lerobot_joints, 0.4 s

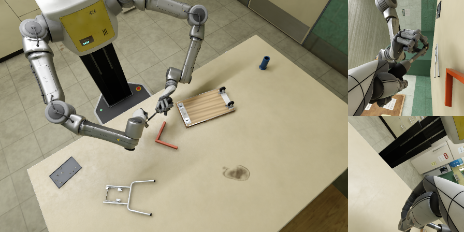R joints 62 27 -68 58 -68 88 39, 574 -4 850, 6 36 -93, -98 18 0, 0, tips 19 44 123, 20 56 124, 7 48 74, -11 45 66. L joints 54 59 -95 97 -87 -40 109, 631 127 892, 90 -19 -40, -3 87 -49, 0, tips 25 -81 121, 25 -83 101, 6 -54 88, -12 -42 79. Torso joints 740. Base. Camera 1122 -135 1894, -41 23 -88, 57 82 -5
{"right_j1.pos": 62.4, "right_j2.pos": 26.6, "right_j3.pos": -67.9, "right_j4.pos": 58.1, "right_j5.pos": -68.3, "right_j6.pos": 88.0, "right_j7.pos": 39.1, "right_grip.pos": 0, "right_thumb_x.pos": 18.6, "right_thumb_y.pos": 44.4, "right_thumb_z.pos": 122.7, "right_index_x.pos": 20.0, "right_index_y.pos": 55.9, "right_index_z.pos": 123.6, "right_middle_x.pos": 7.3, "right_middle_y.pos": 47.6, "right_middle_z.pos": 74.0, "right_ring_x.pos": -11.0, "right_ring_y.pos": 44.7, "right_ring_z.pos": 65.6, "left_j1.pos": 53.8, "left_j2.pos": 58.7, "left_j3.pos": -94.9, "left_j4.pos": 97.3, "left_j5.pos": -87.2, "left_j6.pos": -40.1, "left_j7.pos": 108.9, "left_grip.pos": 0, "left_thumb_x.pos": 24.7, "left_thumb_y.pos": -81.1, "left_thumb_z.pos": 121.2, "left_index_x.pos": 25.5, "left_index_y.pos": -83.1, "left_index_z.pos": 100.8, "left_middle_x.pos": 5.5, "left_middle_y.pos": -54.1, "left_middle_z.pos": 87.9, "left_ring_x.pos": -12.0, "left_ring_y.pos": -41.7, "left_ring_z.pos": 78.8, "t1.pos": 740.1, "forward.pos": 0.0, "left.pos": 0.0, "turn_left.pos": 0.0}

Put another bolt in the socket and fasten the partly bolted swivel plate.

{"right_j1.pos": 62.8, "right_j2.pos": 26.0, "right_j3.pos": -67.9, "right_j4.pos": 57.6, "right_j5.pos": -68.2, "right_j6.pos": 88.1, "right_j7.pos": 38.8, "right_grip.pos": 0, "right_thumb_x.pos": 18.6, "right_thumb_y.pos": 46.8, "right_thumb_z.pos": 121.1, "right_index_x.pos": 20.6, "right_index_y.pos": 53.1, "right_index_z.pos": 122.3, "right_middle_x.pos": 7.2, "right_middle_y.pos": 47.6, "right_middle_z.pos": 73.9, "right_ring_x.pos": -11.0, "right_ring_y.pos": 44.7, "right_ring_z.pos": 65.5, "left_j1.pos": 53.9, "left_j2.pos": 58.8, "left_j3.pos": -94.9, "left_j4.pos": 97.4, "left_j5.pos": -87.1, "left_j6.pos": -39.9, "left_j7.pos": 109.0, "left_grip.pos": 0, "left_thumb_x.pos": 28.6, "left_thumb_y.pos": -95.4, "left_thumb_z.pos": 109.7, "left_index_x.pos": 25.2, "left_index_y.pos": -77.6, "left_index_z.pos": 99.4, "left_middle_x.pos": 5.5, "left_middle_y.pos": -54.5, "left_middle_z.pos": 84.3, "left_ring_x.pos": -12.1, "left_ring_y.pos": -42.8, "left_ring_z.pos": 73.7, "t1.pos": 740.2, "forward.pos": 0.0, "left.pos": -0.2, "turn_left.pos": 0.0}
